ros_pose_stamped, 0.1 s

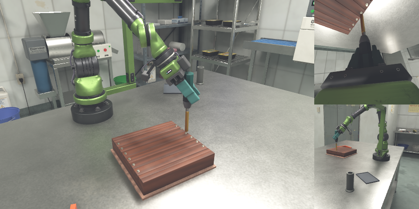R 430 151 182, 48 40 -78, -64 76 0, 33. Camera 847 -312 432, -72 56 -41, 62 78 -2
pose: {position: {x: 0.4299, y: 0.1506, z: 0.1816}, orientation: {x: -0.324, y: 0.887, z: 0.113, w: 0.311}}
gripper: {position: 0.0326}

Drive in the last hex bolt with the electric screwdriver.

pose: {position: {x: 0.4305, y: 0.1498, z: 0.1846}, orientation: {x: -0.324, y: 0.887, z: 0.113, w: 0.310}}
gripper: {position: 0.0003}
